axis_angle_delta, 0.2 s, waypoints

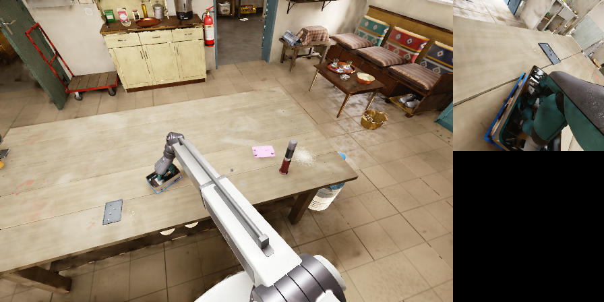R 722 277 17, 2 -5 -100, -43 90 -6, 0, tips 18 37 104, 19 58 104, 7 33 75, -8 29 68, -17 30 61. Base. Camera 31 150 904, 65 -19 -73, -27 -96 0

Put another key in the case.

position: -0.1 0.0 -0.3; thumb: 0.0 0.2 -0.2; index: 0.1 -0.3 -0.2; middle: 0.0 0.0 0.0; ring: 0.0 0.0 -0.1; little: 0.1 0.0 0.1
base: 0.0 0.0 0.0
